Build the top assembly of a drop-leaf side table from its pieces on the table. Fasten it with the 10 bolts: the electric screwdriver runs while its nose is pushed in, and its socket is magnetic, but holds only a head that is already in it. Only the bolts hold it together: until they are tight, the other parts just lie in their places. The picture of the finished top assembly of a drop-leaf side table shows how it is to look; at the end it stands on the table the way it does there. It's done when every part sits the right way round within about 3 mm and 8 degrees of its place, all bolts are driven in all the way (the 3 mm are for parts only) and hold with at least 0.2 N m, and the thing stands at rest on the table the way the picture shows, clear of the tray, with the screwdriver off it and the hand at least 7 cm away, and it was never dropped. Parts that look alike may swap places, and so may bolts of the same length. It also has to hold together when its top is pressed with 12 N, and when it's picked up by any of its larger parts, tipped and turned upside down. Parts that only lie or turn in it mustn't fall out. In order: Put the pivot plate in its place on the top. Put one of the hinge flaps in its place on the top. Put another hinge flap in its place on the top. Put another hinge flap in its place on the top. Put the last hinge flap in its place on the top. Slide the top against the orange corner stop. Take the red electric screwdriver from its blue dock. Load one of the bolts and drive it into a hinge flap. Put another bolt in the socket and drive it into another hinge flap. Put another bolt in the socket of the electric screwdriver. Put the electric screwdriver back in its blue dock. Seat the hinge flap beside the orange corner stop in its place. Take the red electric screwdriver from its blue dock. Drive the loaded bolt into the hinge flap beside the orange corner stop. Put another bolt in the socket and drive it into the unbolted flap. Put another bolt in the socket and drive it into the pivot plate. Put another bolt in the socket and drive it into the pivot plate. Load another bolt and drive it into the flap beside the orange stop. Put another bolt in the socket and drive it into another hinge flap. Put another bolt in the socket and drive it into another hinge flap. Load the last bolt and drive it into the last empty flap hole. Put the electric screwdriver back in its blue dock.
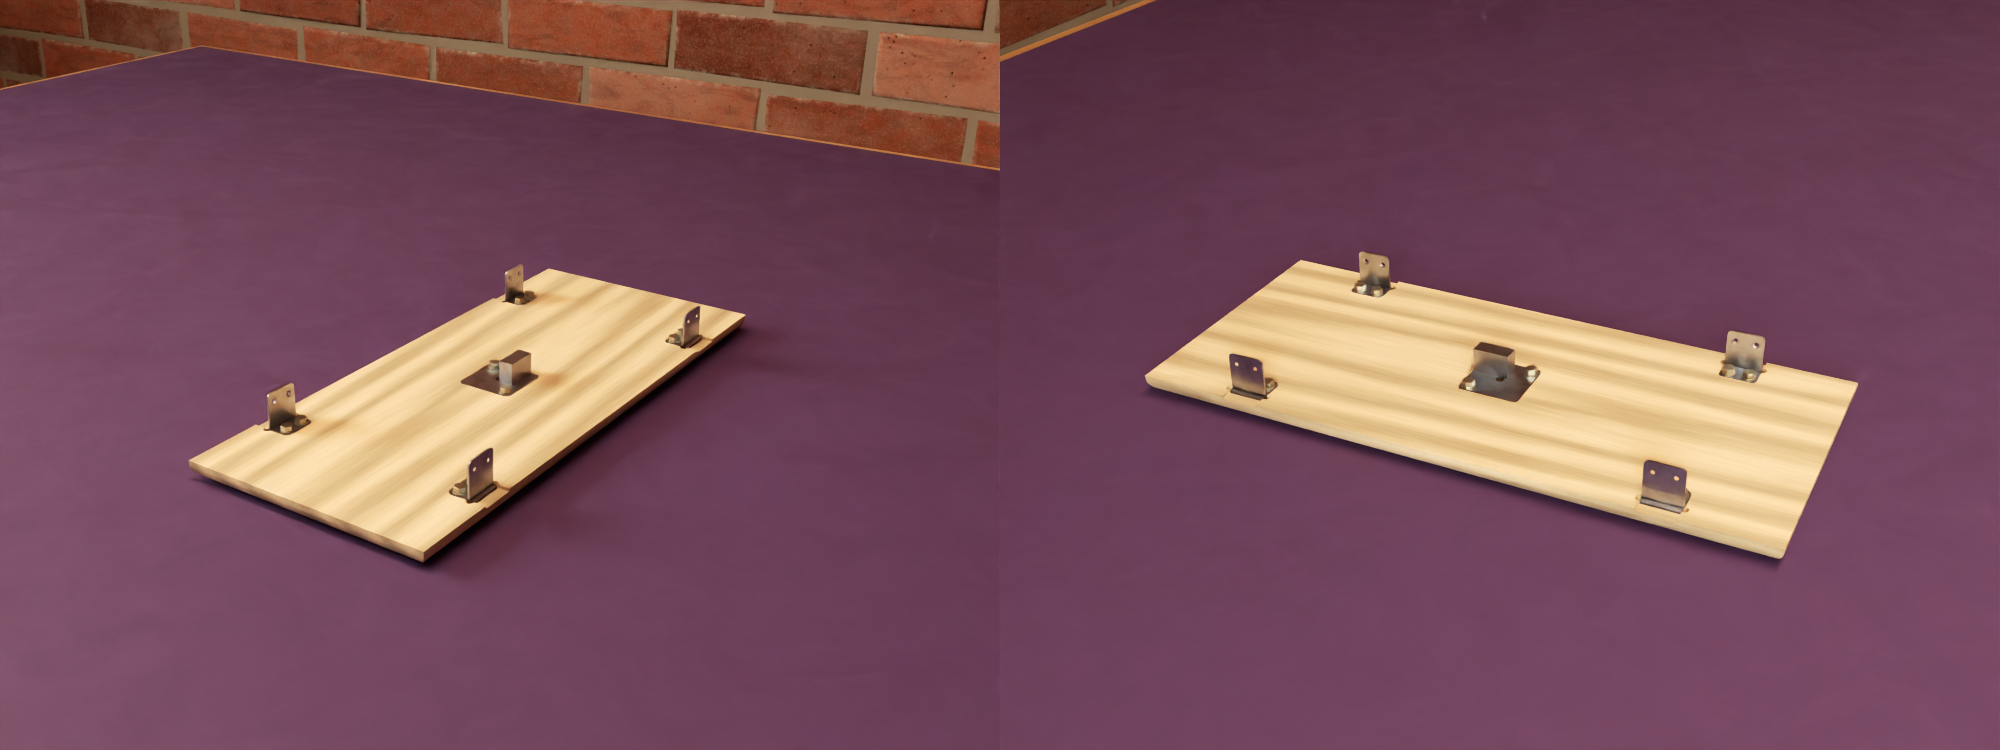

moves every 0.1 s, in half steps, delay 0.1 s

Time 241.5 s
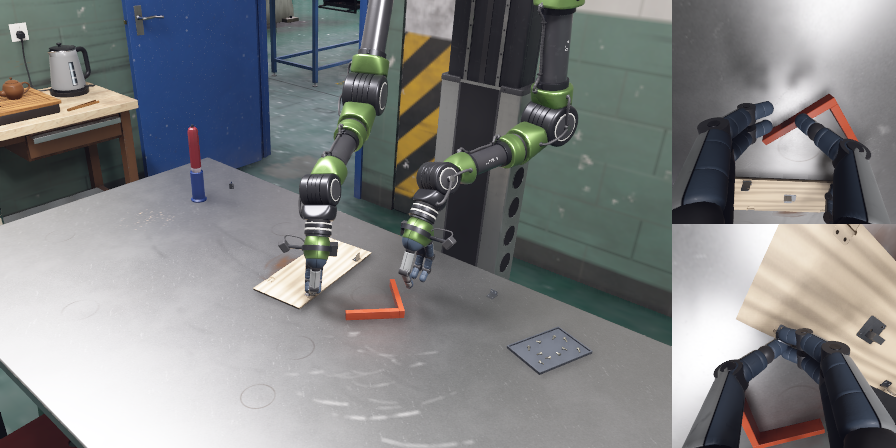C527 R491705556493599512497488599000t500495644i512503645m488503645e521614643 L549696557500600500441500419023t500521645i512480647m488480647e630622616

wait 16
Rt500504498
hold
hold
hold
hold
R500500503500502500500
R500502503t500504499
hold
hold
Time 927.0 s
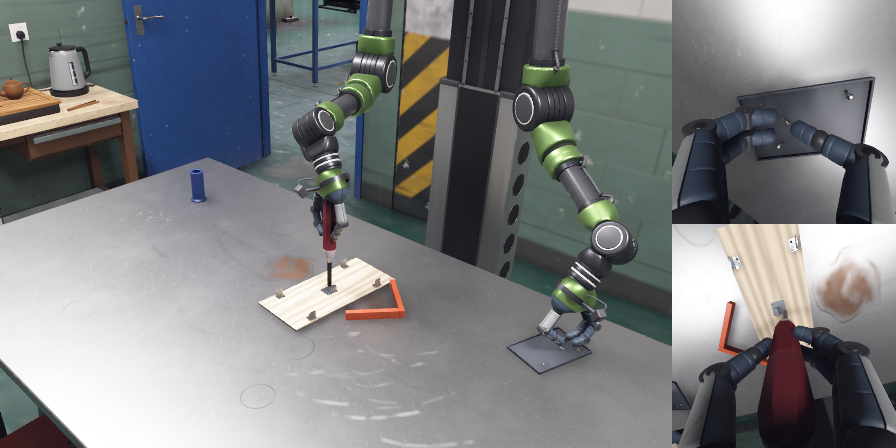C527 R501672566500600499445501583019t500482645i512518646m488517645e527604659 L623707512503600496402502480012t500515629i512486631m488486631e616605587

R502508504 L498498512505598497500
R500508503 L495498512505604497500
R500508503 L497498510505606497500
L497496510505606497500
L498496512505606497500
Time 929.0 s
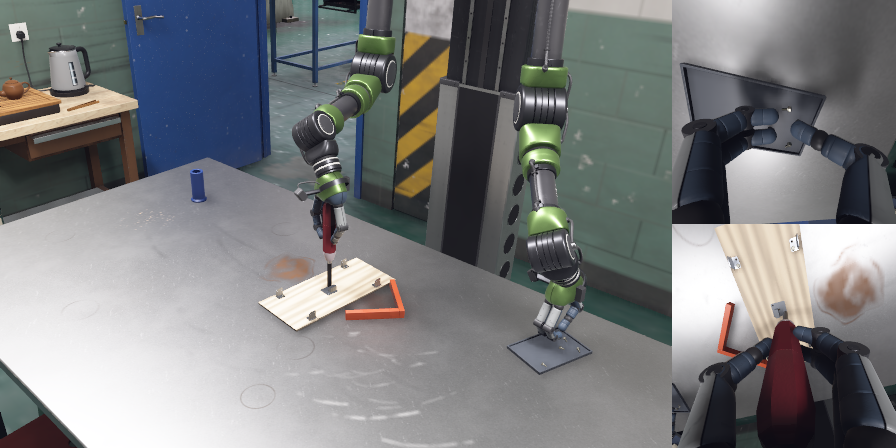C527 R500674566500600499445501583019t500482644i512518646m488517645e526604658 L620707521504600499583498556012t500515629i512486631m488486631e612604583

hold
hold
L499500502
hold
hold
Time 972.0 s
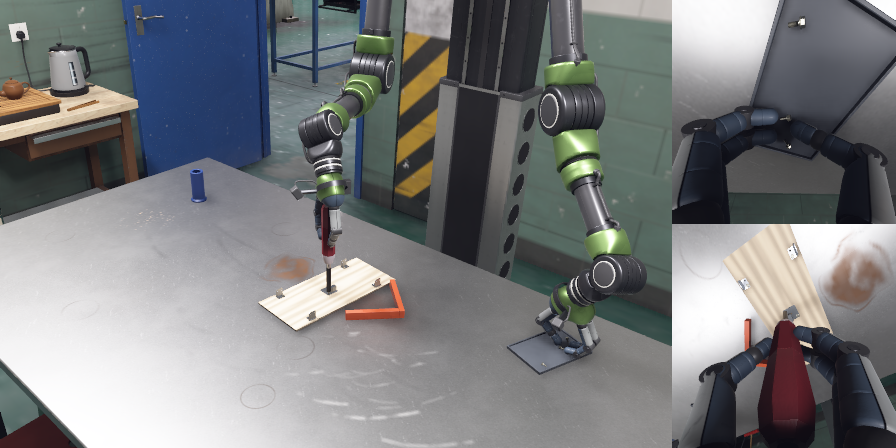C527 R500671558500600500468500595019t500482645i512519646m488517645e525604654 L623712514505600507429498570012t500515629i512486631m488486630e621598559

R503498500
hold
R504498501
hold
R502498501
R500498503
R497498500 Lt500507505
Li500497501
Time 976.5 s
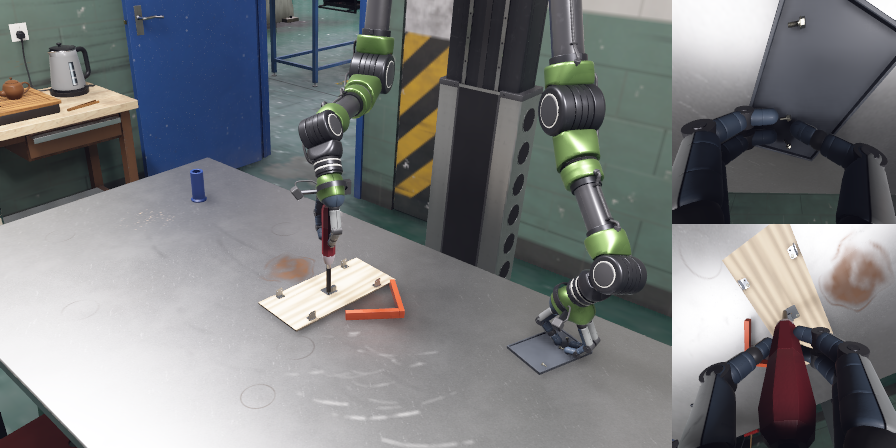C527 R500671558500600500468500595019t500482645i512518646m488517646e525604654 L623712514505600507429498570011t500515629i512486631m488486630e621598559

R502494501 L500506503i500505500
R503494500 L502504501t500496500i500505500m500505500
Lt500496501i500505500m500505500
Lt500496501i500504500m500505500
Lt500496501i500503500
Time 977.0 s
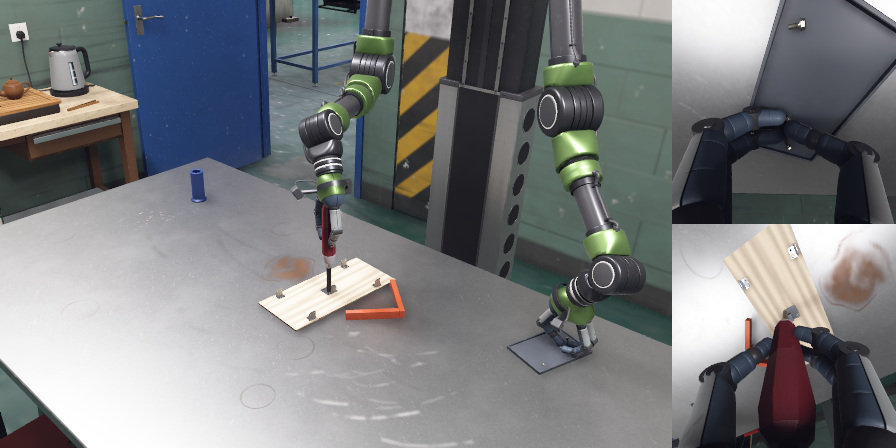C527 R500671557500600500468500595019t500482645i512518646m488517646e525604654 L623712514505600507429499570000t500508628i512493630m488493631e621598560

Lt500500501i500501500m500501499
Lt500499499i500502499m500502498
R499498502 Lt500497498i500504499m500504498
Lt500496498
L499498504i500503499
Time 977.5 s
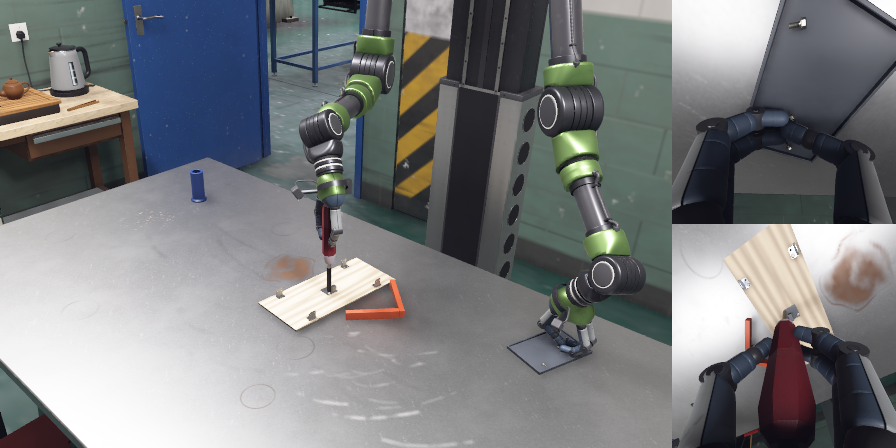C527 R500671557500600500468500595019t500482645i512518646m488517646e526604654 L623712514506600507429499570000t500505628i512496629m488496629e621598560

L500492506
L499486504i500503499m500503499
L500478503
L499472502
L500468503
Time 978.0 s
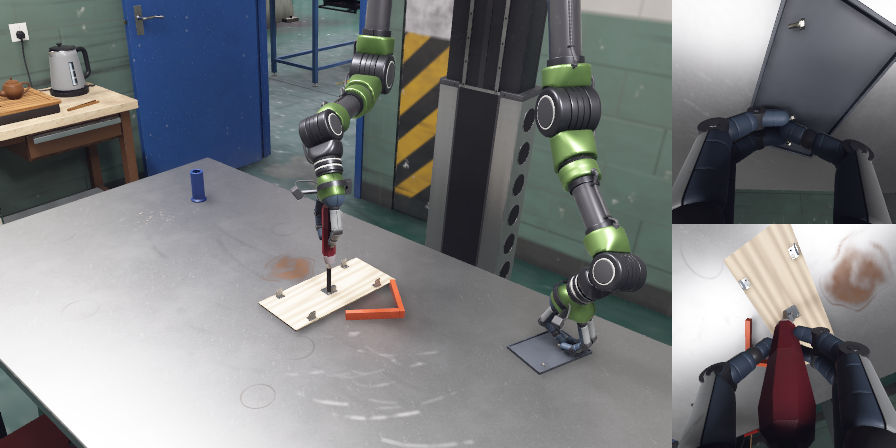C527 R500671557500600500468500595019t500482645i512518646m488517646e525604654 L623710514506600507429499570000t500505628i512496630m488497630e620599563

L500474503
L500482503
hold
Ri500482492
hold
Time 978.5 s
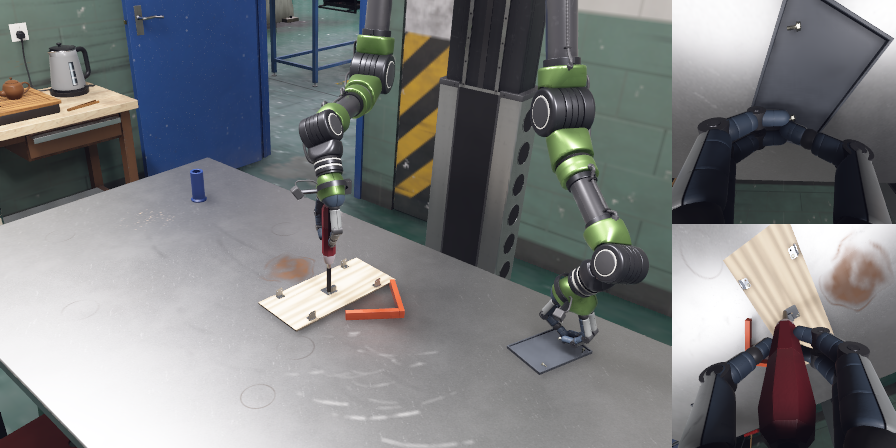C527 R500671557500600500468500595019t500482645i512518646m488517646e525604654 L623706514506600507429499570000t500505628i512496630m488497630e619601567

hold
hold
Ri500482493
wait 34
Ri500483493
hold
hold
hold
hold
hold
hold
hold
hold
hold
hold
hold
Rt500519492
R503498503
hold
hold
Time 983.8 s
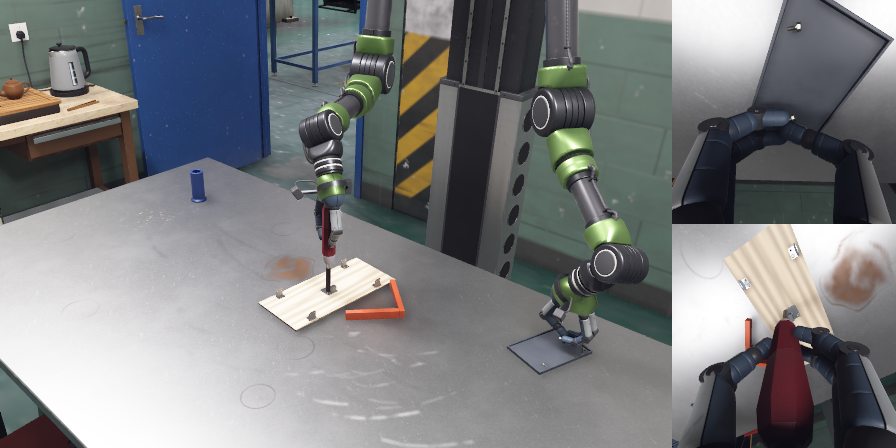C527 R500671557500600500468500595019t500482645i512518646m488517645e525604654 L623706514506600507429499570000t500505628i512496630m488497630e619601567

R499500502
hold
hold
R502498501
R503498503
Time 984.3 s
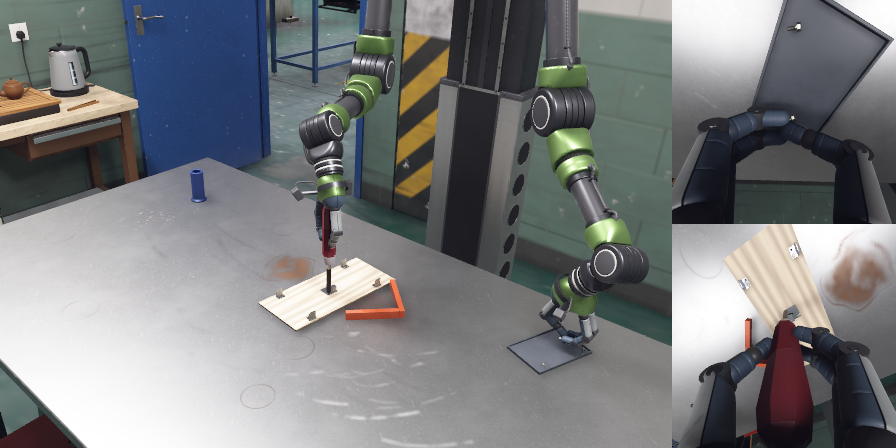C527 R500671557500600500468500595019t500482645i512518646m488517645e525604654 L623706514506600507429499570000t500505628i512496630m488497630e619601567

R503498505
hold
R499498507
R496498505
hold
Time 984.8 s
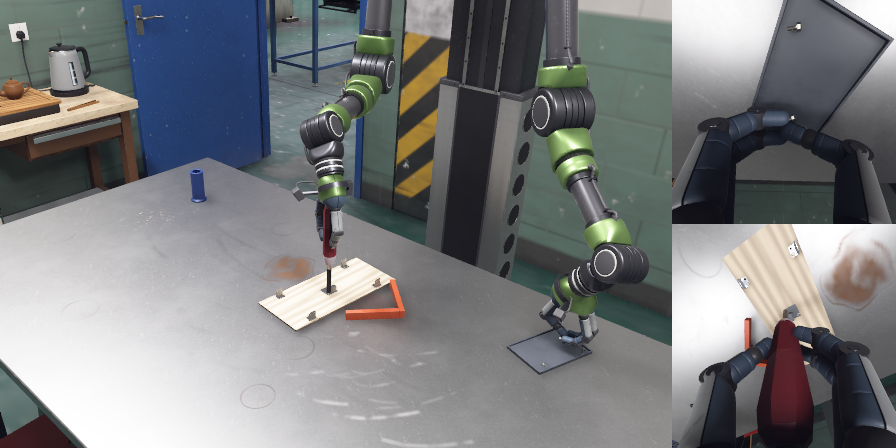C527 R500672558499600500468500595019t500482645i512518646m488517645e526604655 L623706514506600507429499570000t500505628i512496630m488497630e619601567

R497498500
R498498499
R501498498
R504498498
R506498502
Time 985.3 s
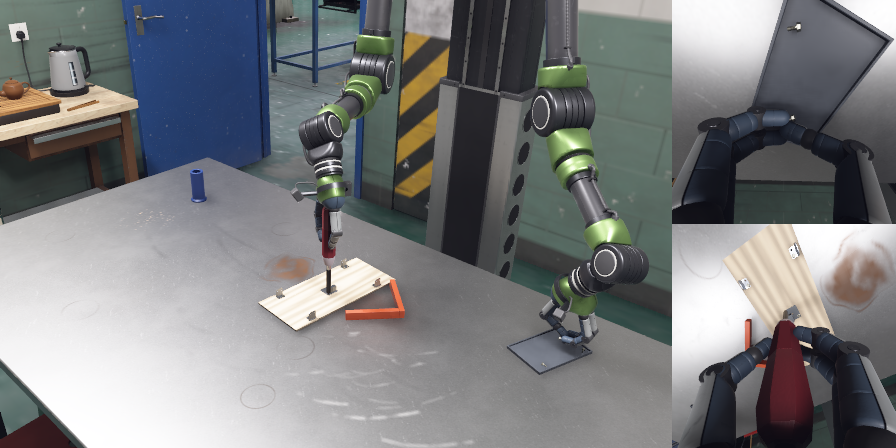C527 R500672557500600500468500595019t500482645i512518646m488517645e525604654 L623706514506600507429499570000t500505628i512496630m488497630e619601567

R503498505
hold
R499498504
R497498503
hold
hold
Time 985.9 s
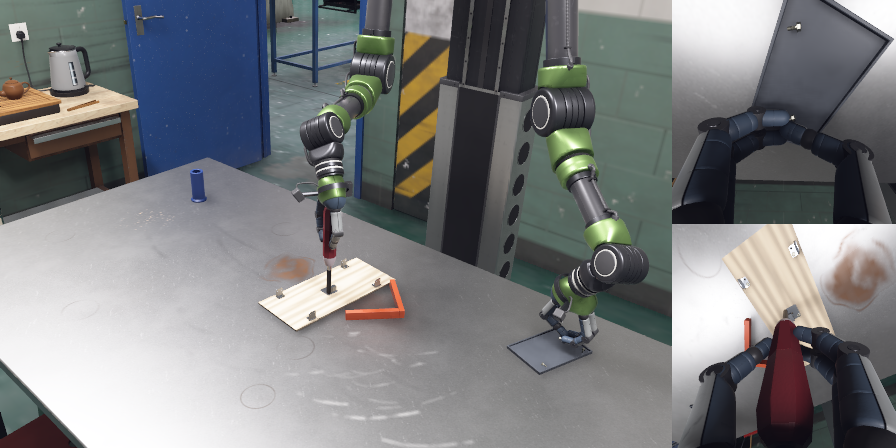C527 R500672557499600500468500595019t500482645i512518646m488517645e526604654 L623706514506600507429499570000t500505628i512496630m488497630e619601567

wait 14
Ri500483494
hold
hold
hold
hold
hold
hold
hold
hold
hold
R500498503
R500502503
R500506503
R500508503
R499510504
hold
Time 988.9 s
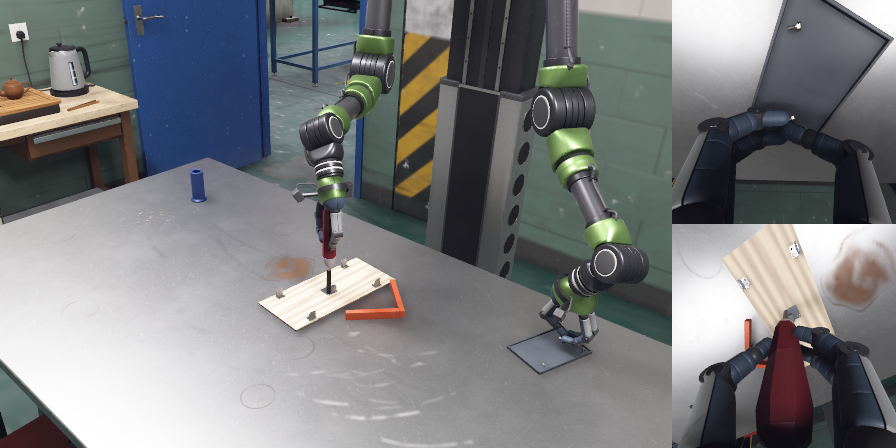C527 R500673557499600500468500595019t500482645i512518646m488517645e525604654 L623706514506600507429499570000t500505628i512496630m488497630e619601567

R499508504
R500508506
hold
R500508506
hold
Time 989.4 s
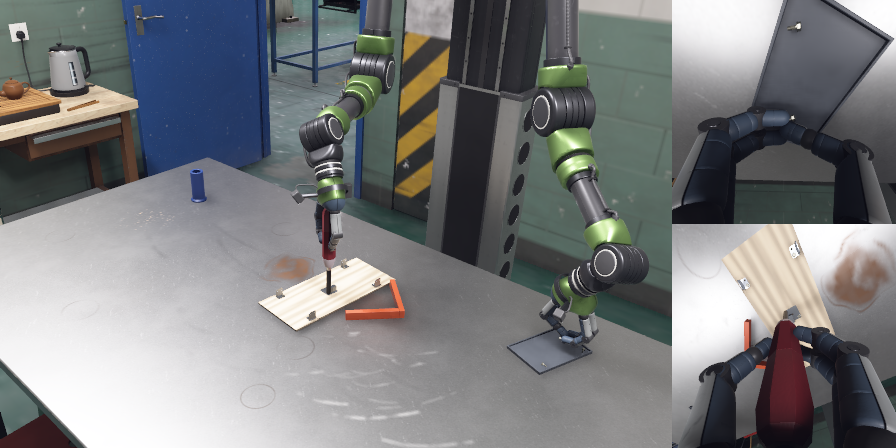C527 R500673557499600500468500595019t500482645i512518646m488517645e525604654 L623706514506600507429499570000t500505628i512496630m488497630e619600567

R502508504m500485494
R502508504
R500510506
R500510506
hold
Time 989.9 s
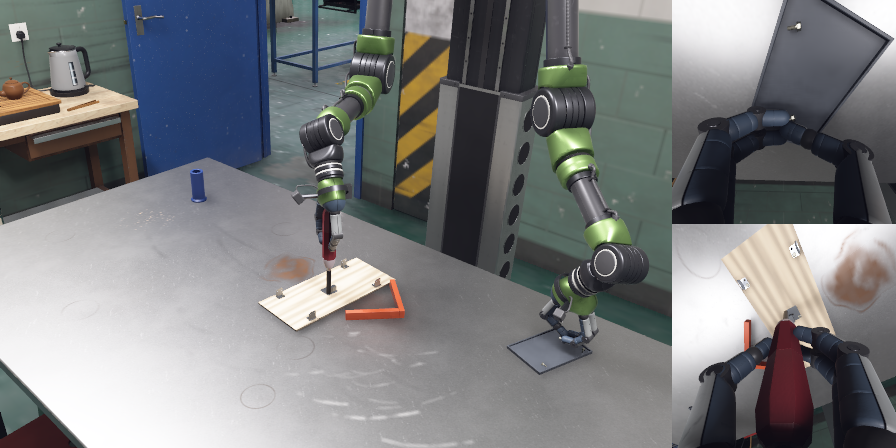C527 R500674557499600500468500595019t500482645i512518646m488517645e525604654 L623706514506600507429499570000t500505628i512496630m488497630e619600567

hold
R500510506
hold
R500512506
hold
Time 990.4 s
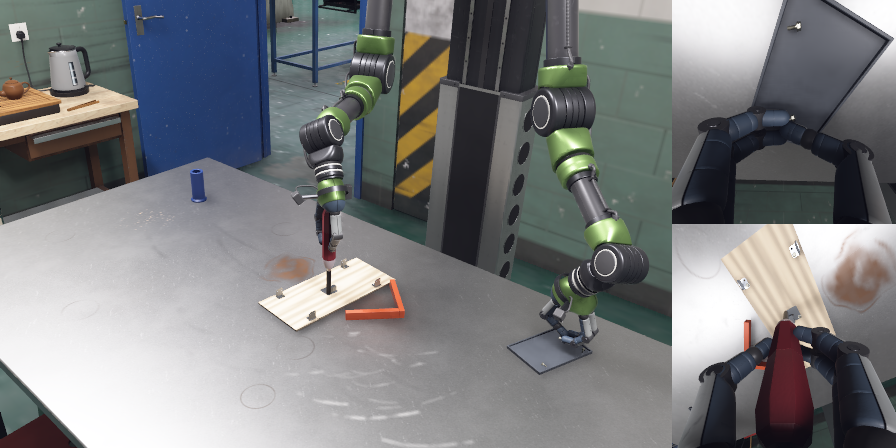C527 R500674557499600500468500595019t500482645i512518646m488517645e525604654 L623706514506600507429499570000t500505628i512496630m488497630e619600567

R499514504
hold
hold
hold
hold
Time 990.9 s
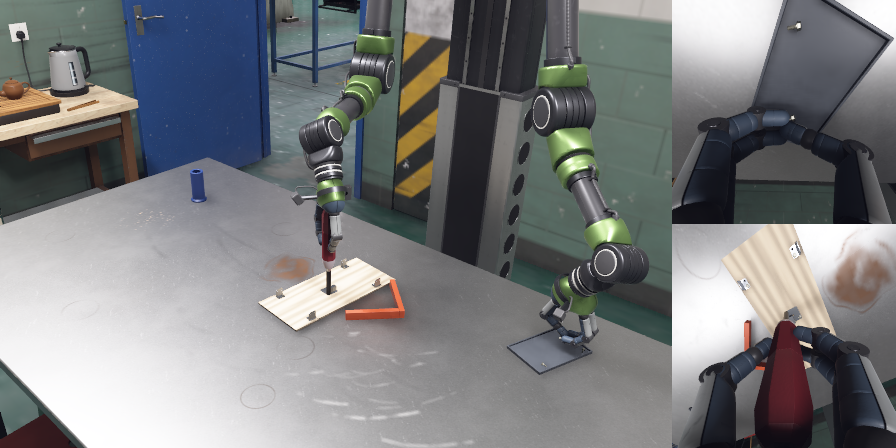C527 R500674557499600500468500595019t500482644i512518646m488517645e525603653 L623706514506600507429499570000t500505628i512496630m488497630e619600567

hold
hold
hold
hold
hold
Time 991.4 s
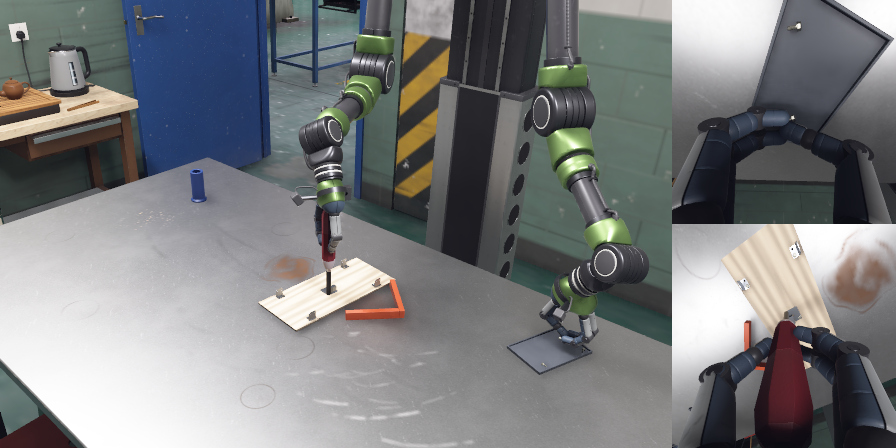C527 R500674557499600500468500595019t500482644i512518646m488517645e525603653 L623706514506600507429499570000t500505628i512496630m488497630e619600567

hold
hold
hold
hold
hold
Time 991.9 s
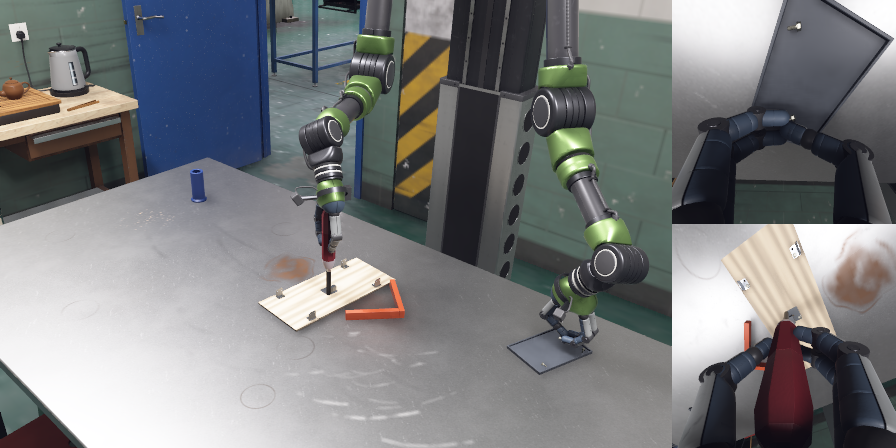C527 R500674557499600500468500595019t500482644i512518646m488517645e525603653 L623706514506600507429499570000t500505628i512496630m488497630e619600567

hold
hold
hold
hold
hold
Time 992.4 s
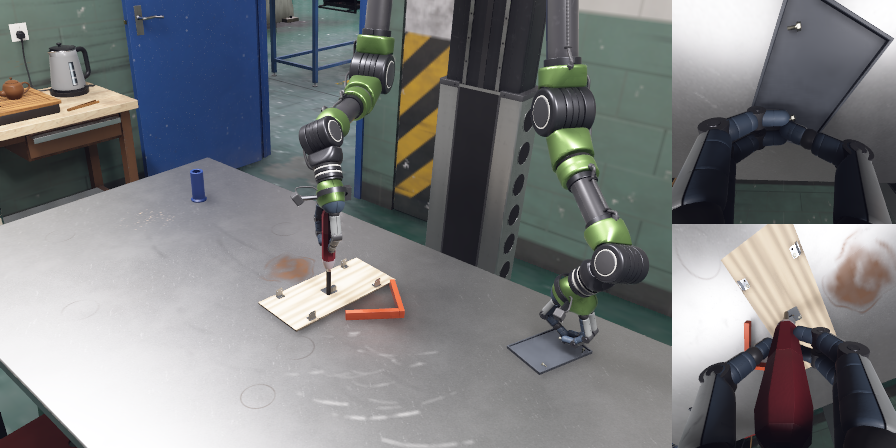C527 R500674557499600500468500595019t500482644i512518646m488517645e525603653 L623706514506600507429499570000t500505628i512496630m488497630e619600567

hold
hold
hold
hold
hold
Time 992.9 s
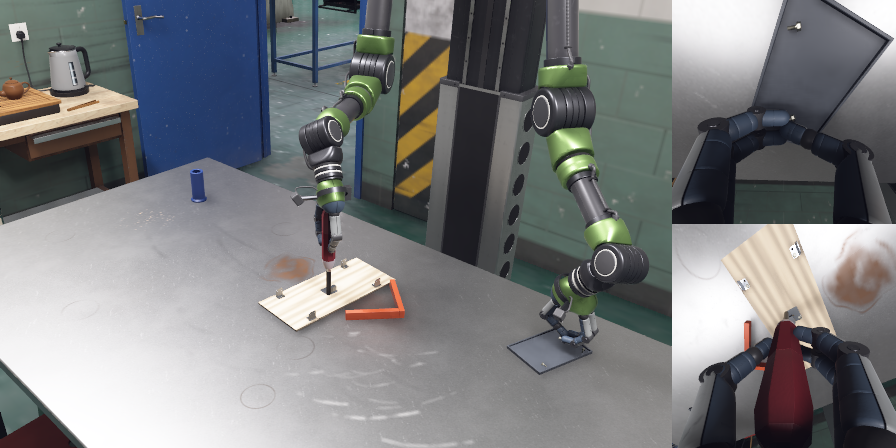C527 R500674557499600500468500595019t500482644i512518646m488517645e525603653 L623706514506600507429499570000t500505628i512496630m488497630e619600567

hold
hold
hold
Rm500485495
Rt500519492
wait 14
Ri500483493
hold
hold
hold
hold
hold
hold
hold
hold
hold
hold
Ri500483494
hold
hold
hold
hold
hold
hold
L497500503
R502508507 L490498505499498504500
R500504506 L479496509496498507500
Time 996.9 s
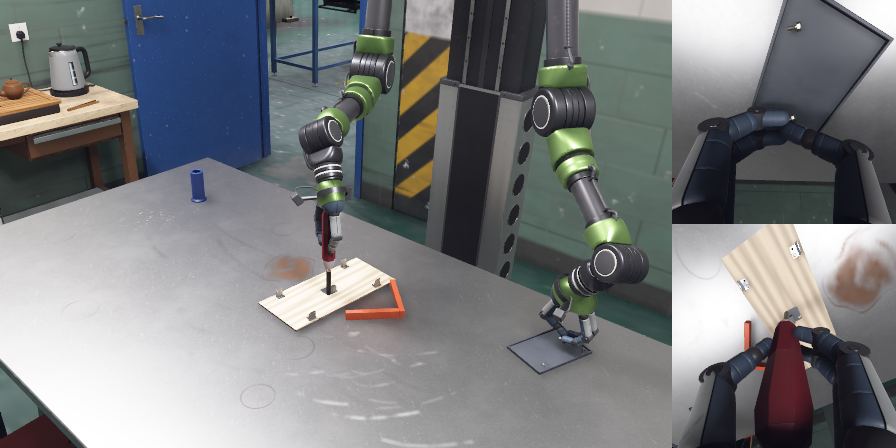C527 R500674557499600500468500595019t500482644i512518646m488517645e525603653 L623706514506600507429499570000t500505628i512496630m488497630e619600567

R495500506500500494500 L472494511497498510500
R486496507499500489500 L469494515495498512500
R474498509497500479500 L464494517495498515500
R462500510496500471500 L460494519494498516500
R451504511496500462500 L456492521494498519500
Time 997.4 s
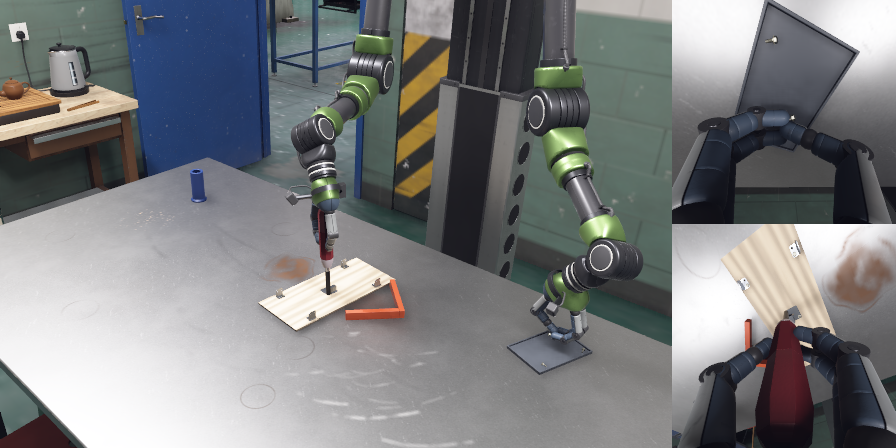C527 R498674558506600499468503595019t500482644i512518646m488517645e524603653 L617705516498600504428495569000t500505628i512496630m488497630e618602571

R443510512497500458500 L453492521493498520500
R441514510495500456500 L451492521493498520500
R441516510495500456500 L448492521493498520500
R447516510494500461500 L446492523493498520500
R454512508496500465500 L445492524492498522500
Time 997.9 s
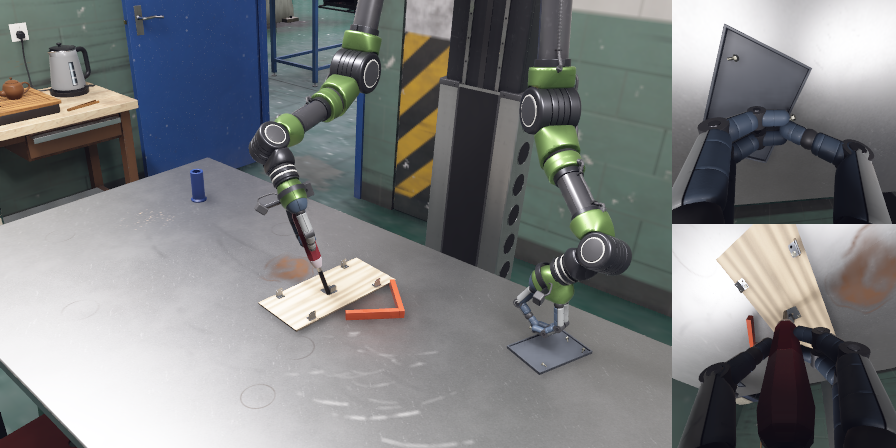C527 R487675559534594496470514594019t500482644i512519646m488517645e514600645 L608704520485599500428489568000t500505628i512496630m488497630e616603578

R465502507496500473500 L445492524492498522500
R476490506498500480500 L448492524492498522500
R490472502498500487500i500482493 L448492524492496522500i500503498
R504458498 L446492523492496522500
R528454489498502493500 L447492526492498522500
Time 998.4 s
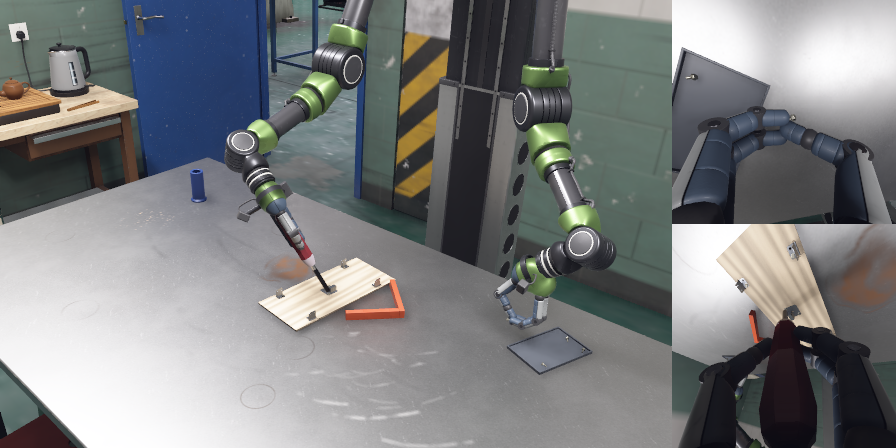C527 R482674559549587495473521594019t500482644i512519646m488518646e504596638 L596702524471595495429482568000t500505628i512496630m488497630e615604586

R552458482499502492500 L446492523493498520500
R583468471498504487500 L448492524493498520500
R611478463499506483500 L449492522493498520500
R629484457497506482500 L452492522493498520500
R637490456497506479500 L455492522494498519500
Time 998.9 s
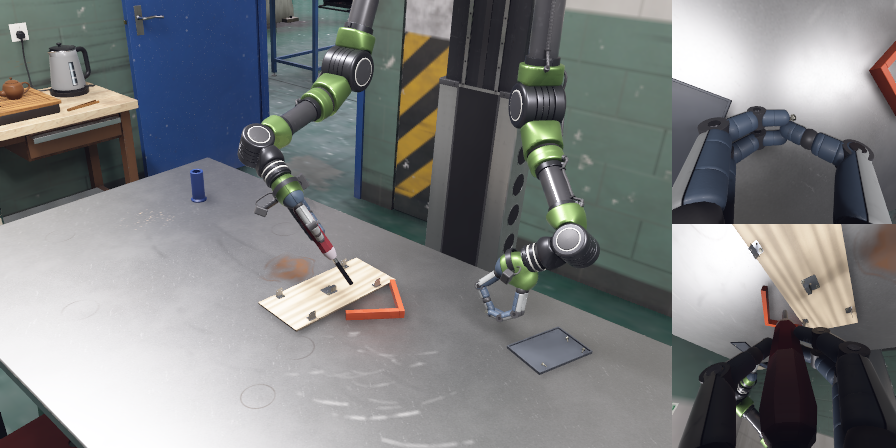C527 R496668554555583493477523595019t500482644i512519646m488518646e509598641 L585701528458590490431475568000t500505628i512496630m488497630e614605592

R641492455497508479500 L460490519494498516500
R641498455497508479500 L463490519494498513500
R638498452497508479500 L467490514495498512500
R634500454497508479500 L470490511497498510500
R623502458497506482500 L477490509
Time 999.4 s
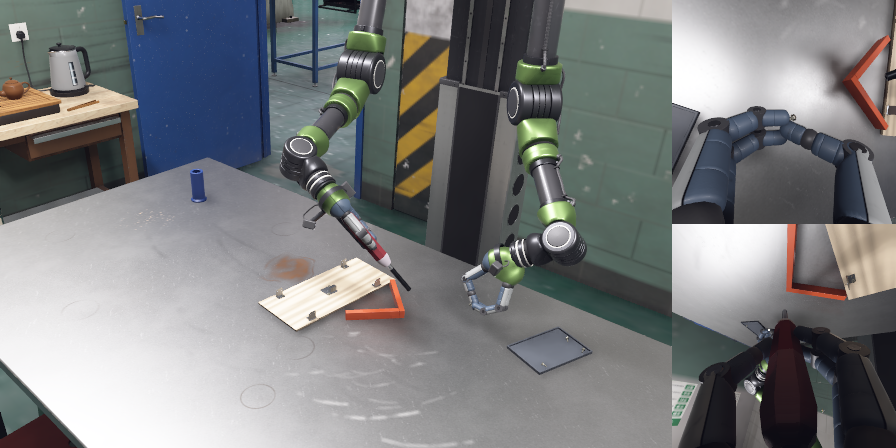C527 R523667544565575489485527595019t500482644i512519646m488518646e518600642 L577699531450585486432471568000t500505628i512496630m488497630e613605596

R606504465497506485500 L482492509499500504500
R582504475498504487500 L486492507499500504500
R557504483 L489492507
R533502492 L492494503
hold
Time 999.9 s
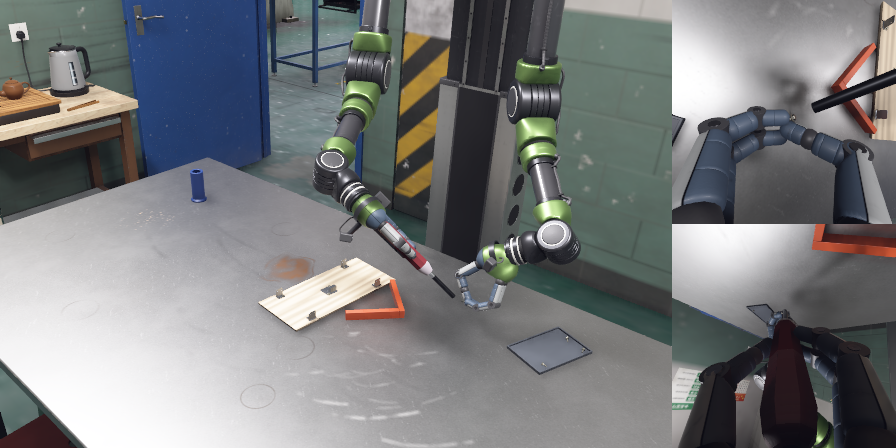C527 R542668538572568486491529595019t500482644i512519646m488517646e522600639 L574698533447583485433469568000t500505628i512496630m488497630e613605598

hold
L500496503
hold
hold
hold
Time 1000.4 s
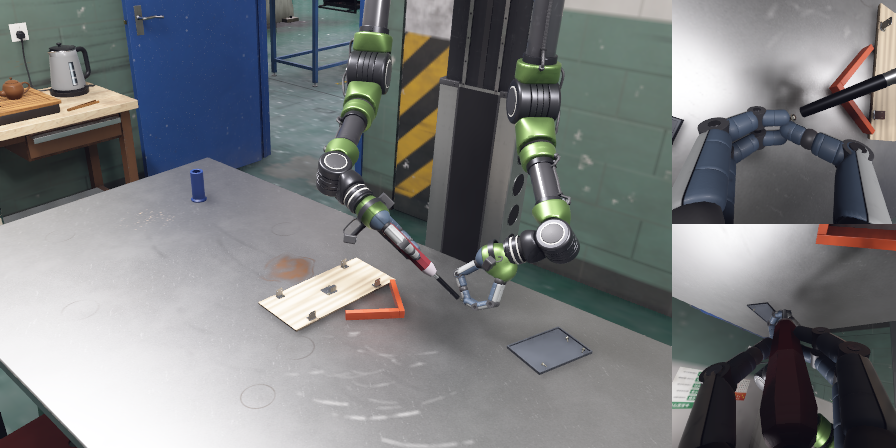C527 R543668537572568486491530595019t500482644i512519646m488517646e523600638 L574697533447583485433469568000t500505628i512496630m488497630e613605599

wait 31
L497498500
L494498500
L492498501
L490498502
hold
hold
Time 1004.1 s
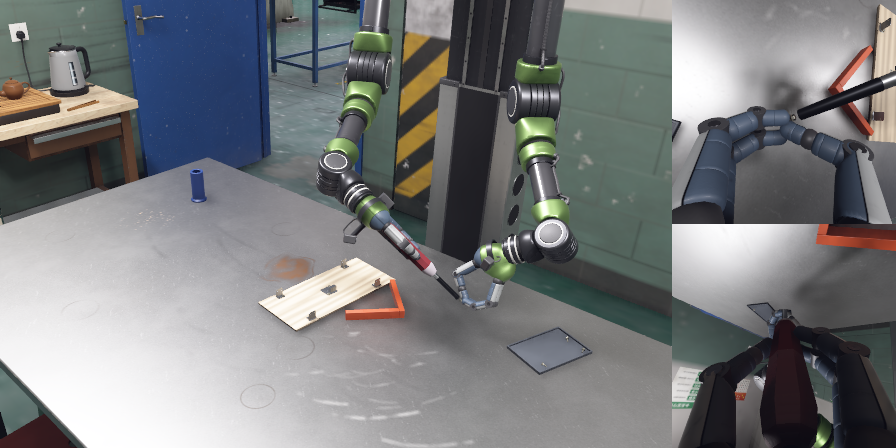C527 R543668537572568486491530595019t500482644i512519646m488517646e523600638 L572697532447583485433469568000t500505628i512496630m488497630e613605598

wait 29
R502498501
R502500501501502498500
R503500500
hold
hold
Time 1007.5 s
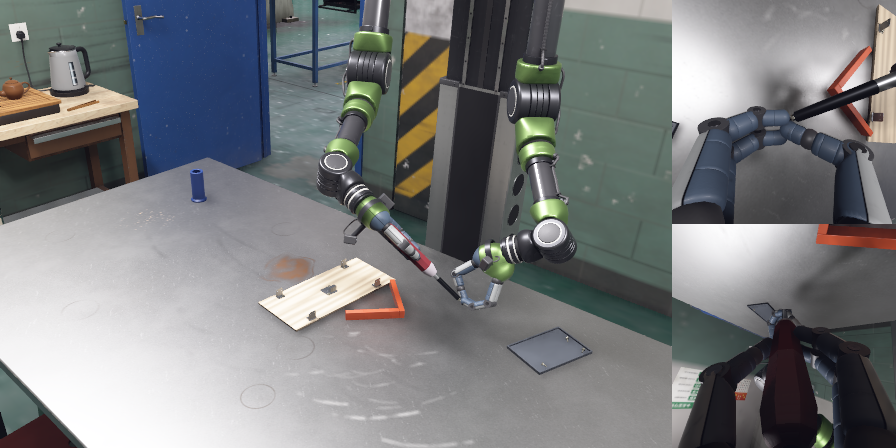C527 R543668537572568486492529595019t500482644i512519646m488517646e523600638 L572697533447583485433469568000t500505628i512496630m488497630e613605599

R502498504
hold
R502500504
hold
R499500502
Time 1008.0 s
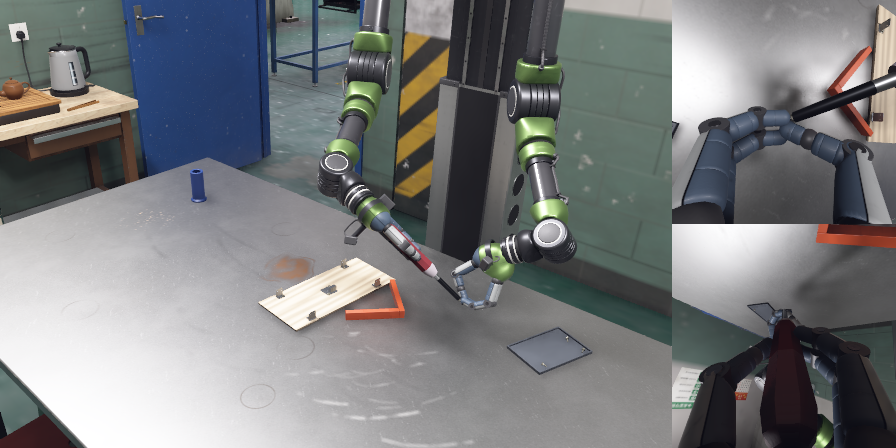C527 R543669537572568485492529595019t500482644i512519646m488517646e523600638 L572697533447583485433469568000t500504627i512497630m488497630e613605599

R500498500
hold
R502496501
R503496503 Lt500499500i500501499m500502499
hold
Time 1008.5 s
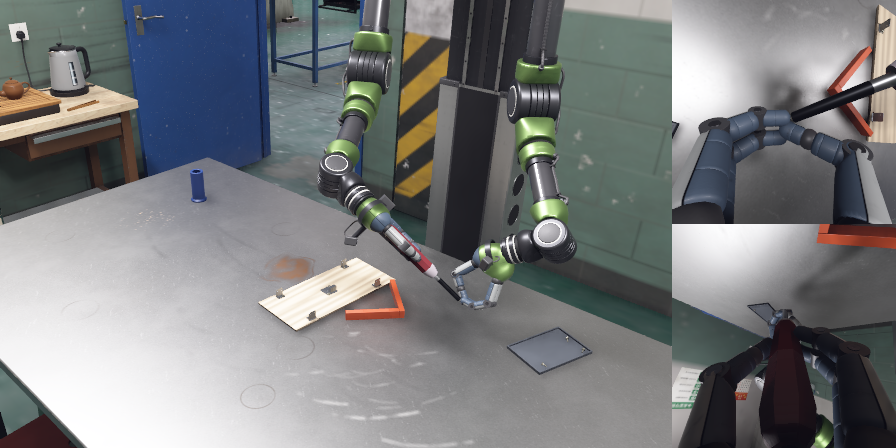C527 R544669537572568486492529595019t500482644i512519646m488517646e523599638 L572697532447583485433469568000t500504627i512497630m488497630e613605599

R502498507
hold
R499500504 Li500502499
R499500502m500484494
R498500499
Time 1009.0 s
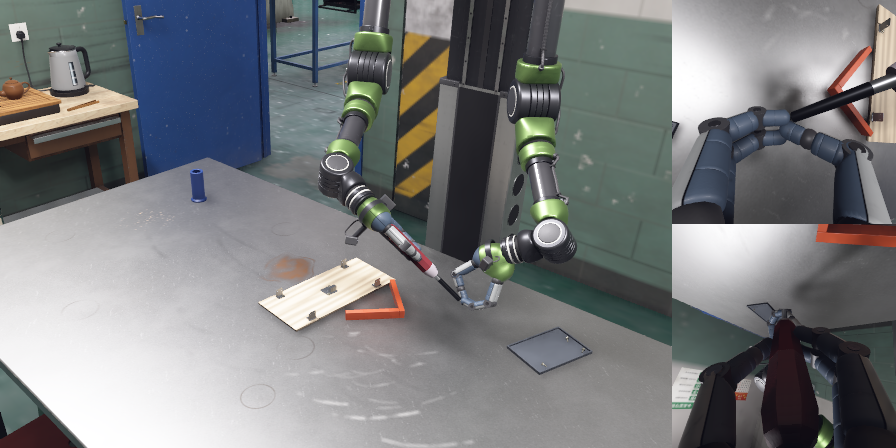C527 R544669537572568485492529595019t500482644i512519646m488518646e523600638 L572697533447583485433469568000t500504628i512497630m488497630e613605599

R498498499
R502496501
L500500503
R502498504
R502498504
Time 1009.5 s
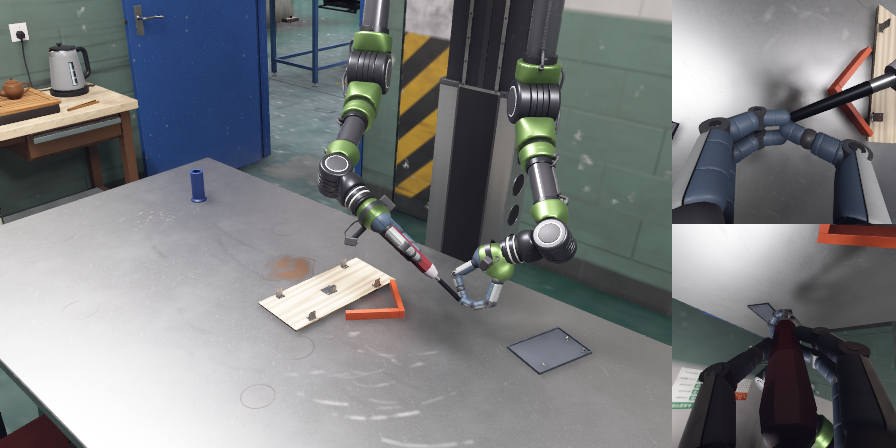C527 R544669537572568486492529595019t500482644i512519646m488517646e523599638 L572697532447583485433469568000t500504628i512497630m488497630e613605599

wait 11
L502500501
hold
L504502501
L507504501
L510508501
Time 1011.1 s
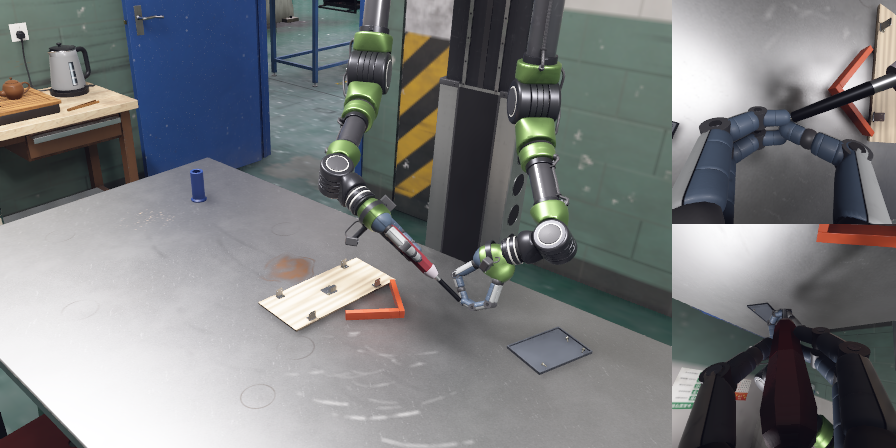C527 R544669537572568486492529595019t500482644i512519646m488517646e523599638 L572698532447583485433469568000t500504628i512497630m488497630e613605598

L511508499
L510506501t500499500m500501499
hold
Lt500498499m500502499
hold
